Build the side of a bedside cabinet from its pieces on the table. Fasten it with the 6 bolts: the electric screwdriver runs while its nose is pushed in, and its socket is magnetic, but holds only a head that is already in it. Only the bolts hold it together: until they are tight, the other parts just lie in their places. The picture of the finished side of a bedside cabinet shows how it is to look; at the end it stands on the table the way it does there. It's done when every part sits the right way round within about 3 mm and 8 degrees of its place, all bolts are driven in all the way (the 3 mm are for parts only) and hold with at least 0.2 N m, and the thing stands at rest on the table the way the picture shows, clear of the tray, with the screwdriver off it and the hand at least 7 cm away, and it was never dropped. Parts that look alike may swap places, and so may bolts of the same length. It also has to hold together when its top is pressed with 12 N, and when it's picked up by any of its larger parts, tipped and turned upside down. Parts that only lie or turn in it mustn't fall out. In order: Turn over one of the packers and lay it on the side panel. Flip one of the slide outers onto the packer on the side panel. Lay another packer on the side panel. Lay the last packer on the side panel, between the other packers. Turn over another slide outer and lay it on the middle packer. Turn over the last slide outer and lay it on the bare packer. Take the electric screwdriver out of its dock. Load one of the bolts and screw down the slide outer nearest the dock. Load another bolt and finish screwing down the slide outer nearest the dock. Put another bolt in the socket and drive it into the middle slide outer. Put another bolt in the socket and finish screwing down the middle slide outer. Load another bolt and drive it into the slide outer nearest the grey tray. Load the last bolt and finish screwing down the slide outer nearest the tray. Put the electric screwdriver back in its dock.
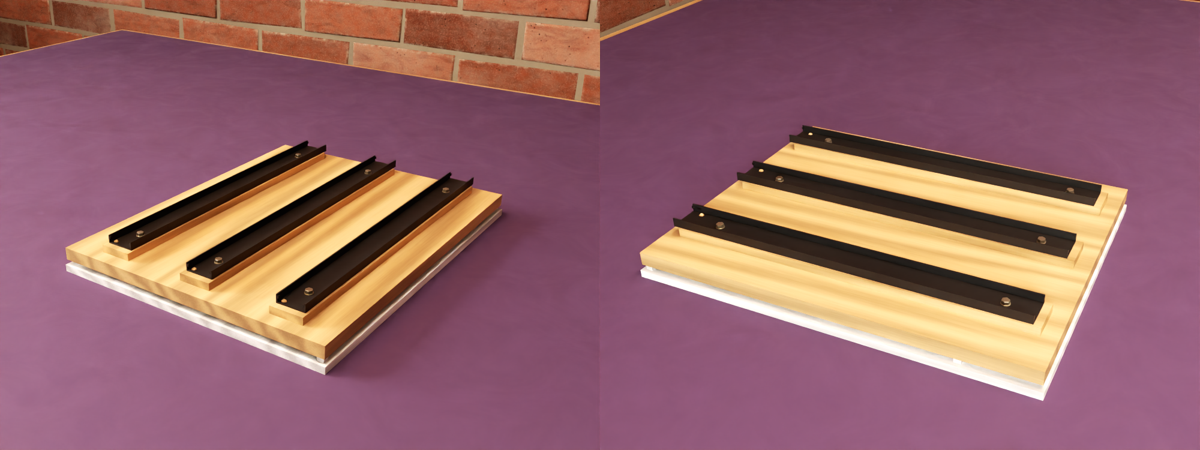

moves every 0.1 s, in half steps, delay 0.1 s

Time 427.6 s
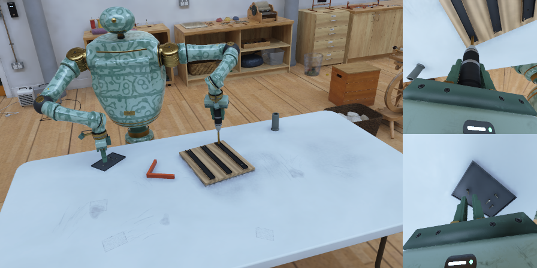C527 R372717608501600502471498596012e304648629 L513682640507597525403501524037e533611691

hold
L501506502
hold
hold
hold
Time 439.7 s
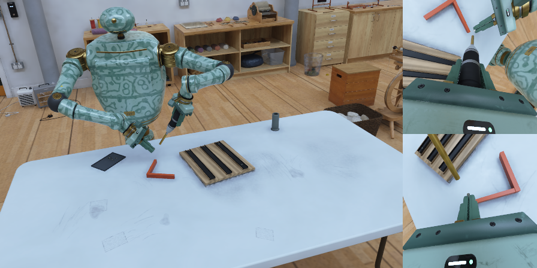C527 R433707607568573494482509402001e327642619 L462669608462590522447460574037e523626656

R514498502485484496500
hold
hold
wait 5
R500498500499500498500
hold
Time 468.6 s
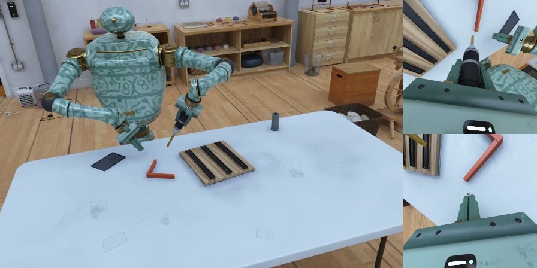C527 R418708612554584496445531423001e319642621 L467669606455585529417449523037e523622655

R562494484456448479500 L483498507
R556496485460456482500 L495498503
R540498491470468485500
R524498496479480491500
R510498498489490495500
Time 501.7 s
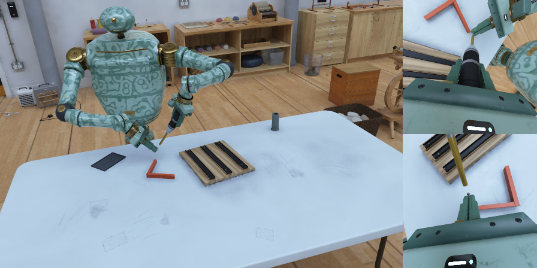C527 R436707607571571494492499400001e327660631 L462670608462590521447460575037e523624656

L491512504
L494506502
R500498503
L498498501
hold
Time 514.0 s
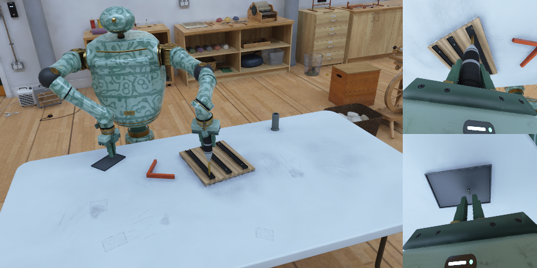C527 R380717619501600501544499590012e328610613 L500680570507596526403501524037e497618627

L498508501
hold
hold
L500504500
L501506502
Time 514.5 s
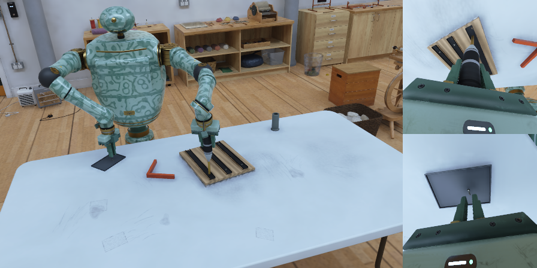C527 R379717620501600501544499590012e328610613 L499681570508596526403501524037e497618627

hold
hold
L500506503
hold
hold
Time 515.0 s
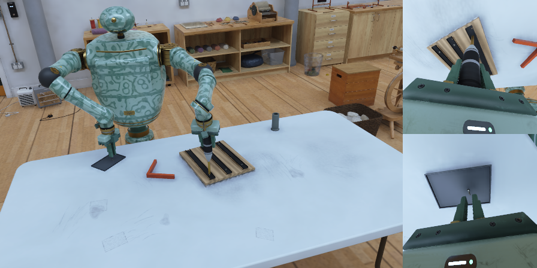C527 R379717620501600501544499590012e328610613 L499681570508596526403501524037e497619627

L500506500
hold
hold
hold
hold
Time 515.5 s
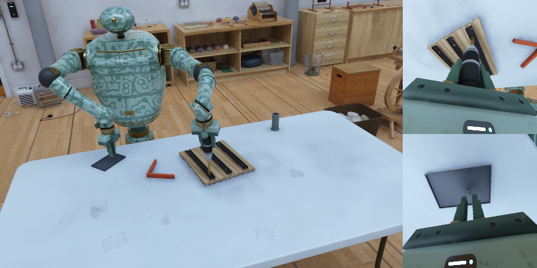C527 R379717620501600501544499590012e328610613 L499681570508596526403501524037e497619627

hold
L501506502
hold
hold
L500508500
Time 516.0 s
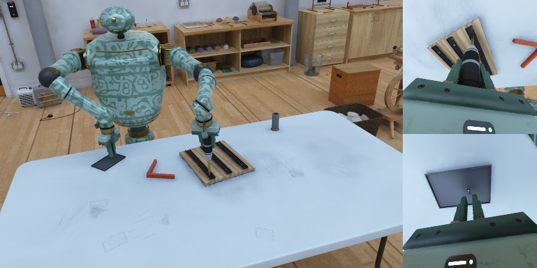C527 R379717620501600501544499590012e328610613 L499682570507596526403501524037e497619627

hold
hold
hold
hold
L500508503
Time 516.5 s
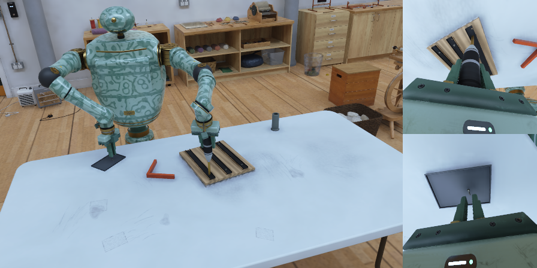C527 R379717620501600501544499590012e328610613 L499682570508596526403501524037e496619627

hold
L501506502
hold
L500508500
hold
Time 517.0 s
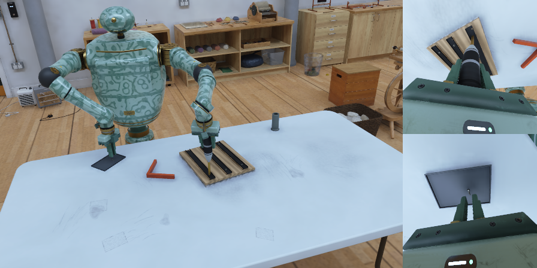C527 R379717620501600501544499590012e328610613 L499682570507596526403501524037e497619627

hold
hold
hold
hold
hold
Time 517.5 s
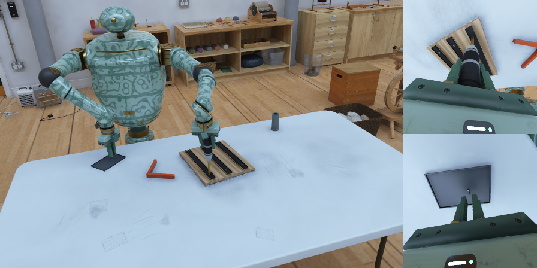C527 R379717620501600501544499590012e328610613 L499682570508596526403501524037e496619627

L501508502
hold
hold
hold
hold
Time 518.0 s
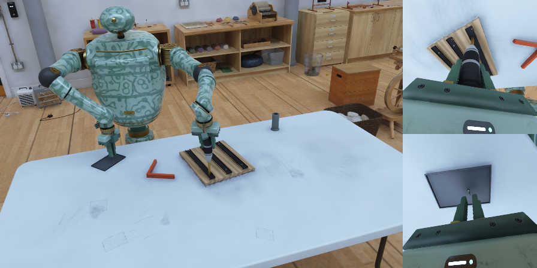C527 R379717620501600501544499590012e328610613 L499683570507596526403501524037e497619627

hold
hold
L498508501
hold
hold
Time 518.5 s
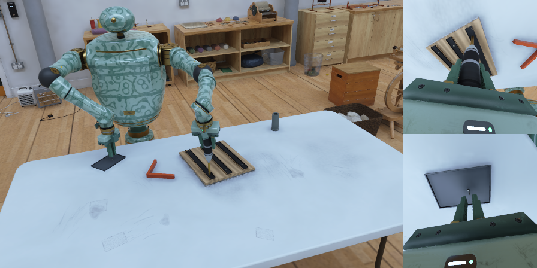C527 R379717620501600501544499590012e328610613 L499683570507596526403501523037e497619627

hold
L501506502
hold
L501508502
hold
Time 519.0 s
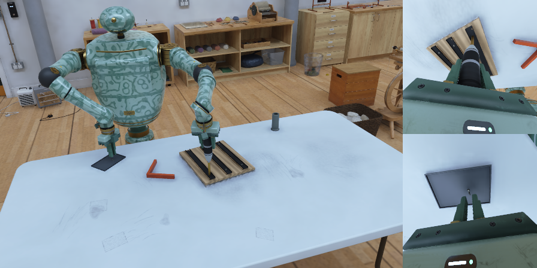C527 R379717620501600501544499590012e328610613 L499683570508596526403501524037e497619627

hold
hold
hold
hold
hold
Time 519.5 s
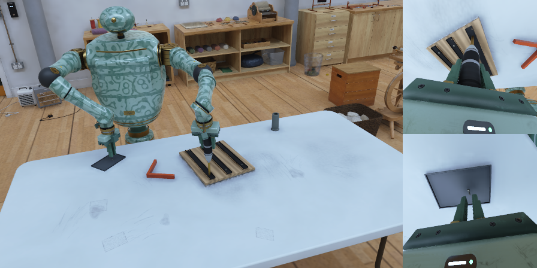C527 R379717620501600501544499590012e328610613 L499683570507596526403501524037e497619627

hold
hold
hold
hold
hold
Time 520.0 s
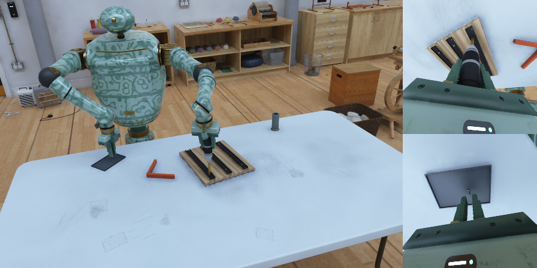C527 R379717620501600501544499590012e328610613 L499683570508596526403501524037e497619627

hold
hold
hold
hold
hold
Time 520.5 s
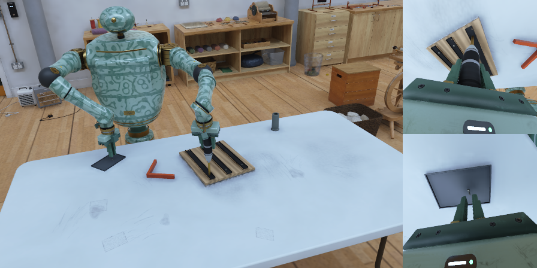C527 R379717620501600501544499590012e328610613 L499683570508596526403501524037e497619627

hold
hold
hold
hold
hold
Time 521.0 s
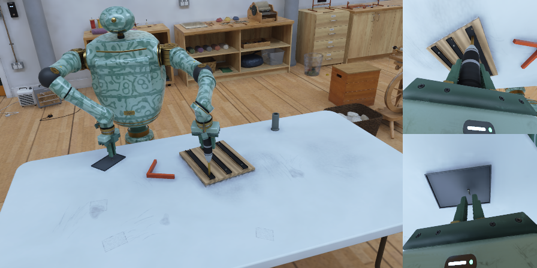C527 R379717620501600501544499590012e328610613 L499683570508596526403501524037e497619627

hold
hold
hold
hold
hold
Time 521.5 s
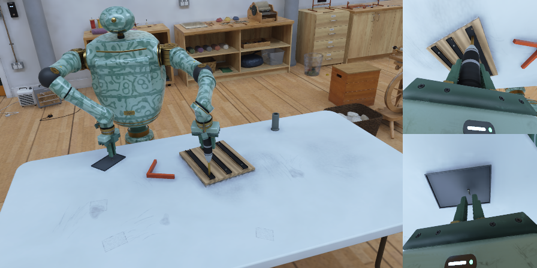C527 R379717620501600501544499590012e328610613 L499683570508596526403501524037e497619627

hold
R500504500
R500514500500498500500
R500522500500496500500
R501526502500496500500
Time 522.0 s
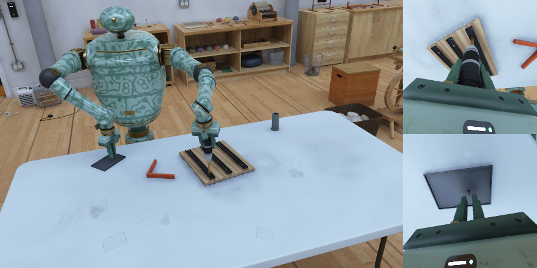C527 R379719620501600501543499590012e328611613 L499683570508596526403501524037e497619627

R500526500
R500520500
R499512498
hold
hold
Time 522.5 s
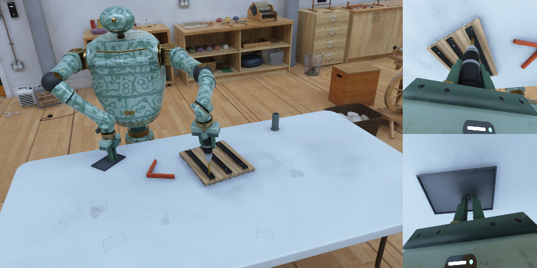C527 R379724620501600501542499591012e329616613 L499683570508596526403501524037e497619627

R500502500500500500488
hold
hold
hold
hold
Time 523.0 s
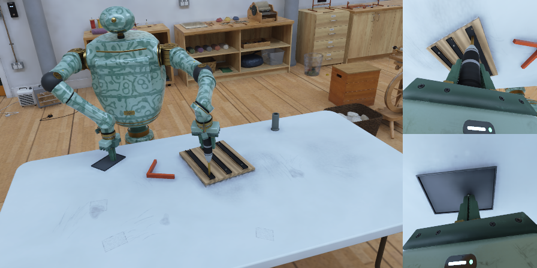C527 R379724620501600500542499591001e329616613 L499683570508596526403501524037e497619627

hold
hold
hold
hold
hold
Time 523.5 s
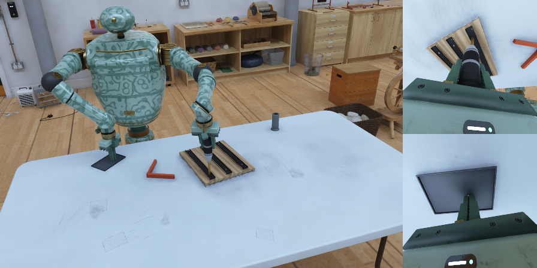C527 R379724620501600500542499591001e329616613 L499683570508596526403501524037e497619627

hold
hold
hold
hold
hold
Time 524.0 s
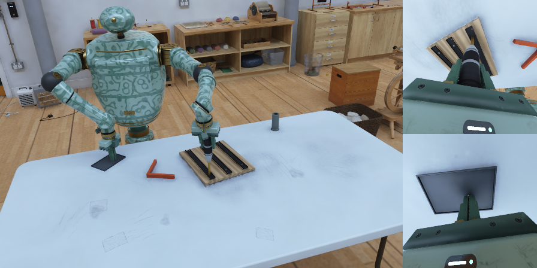C527 R379724620501600500542499591001e329616613 L499683570508596526403501524037e497619627

hold
hold
hold
hold
hold
